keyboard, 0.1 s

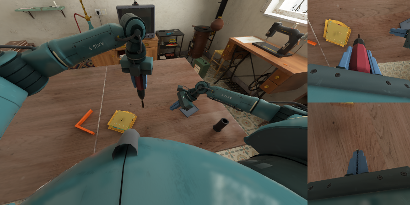R 114 511 374, -62 78 -3, -13 -7 99, 2. L -60 301 347, 0 100 0, 99 0 -15, 33. Base. Camera 583, 0 77 63, 100 0 0

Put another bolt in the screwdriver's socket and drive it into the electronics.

R> a23 r3 s4 k1 e1 j6 x2 L> x33
